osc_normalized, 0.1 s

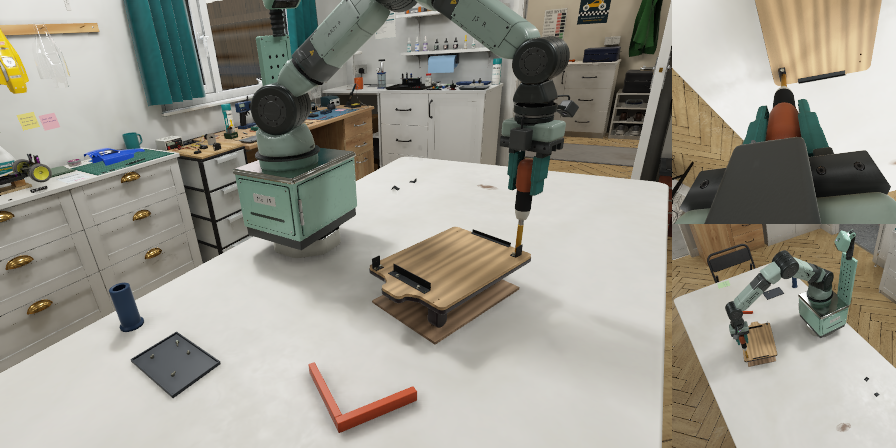R 552 36 235, 0 0 -100, -95 30 1, 34. Camera 717 -763 517, -57 71 -41, 80 59 -8

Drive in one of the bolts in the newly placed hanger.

[0.000, 0.000, 0.000, 0.000, 0.000, 0.000, 0.48]
